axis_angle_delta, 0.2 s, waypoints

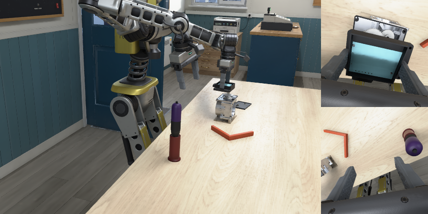R 328 -372 1044, 16 23 -96, -36 -89 -27, 71. L 388 73 931, -3 -2 -100, -9 -100 3, 87. Base. Camera 616 -1488 1338, -31 89 -33, 94 34 3

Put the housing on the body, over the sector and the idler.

right position: -0.6 -4.7 0.0; rotation: -0.84 0.53 0.14 11.3
left position: 0.0 0.1 -1.3; rotation: 0.56 -0.61 -0.56 1.7; gripper: 7.7
base: 0.0 0.0 0.0
